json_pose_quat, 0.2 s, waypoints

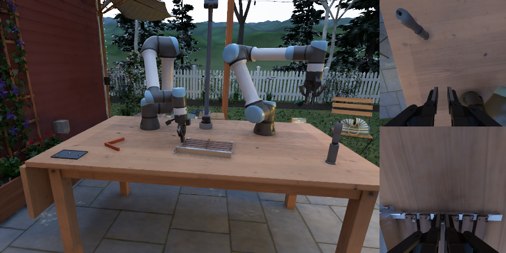R 378 -123 42, 3 9 -100, -99 12 -2, 6. L 338 573 290, -1 0 -100, -13 -99 0, 18. Camera 1563 51 470, -95 -11 -28, -12 99 1
{"right": {"position": [0.378, -0.123, 0.042], "rotation": [0.038, -0.664, 0.746, 0.024], "gripper": 0.006}, "left": {"position": [0.338, 0.573, 0.290], "rotation": [0.002, -0.998, 0.065, 0.004], "gripper": 0.018}}

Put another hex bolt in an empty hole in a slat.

{"right": {"position": [0.378, -0.123, 0.040]}}
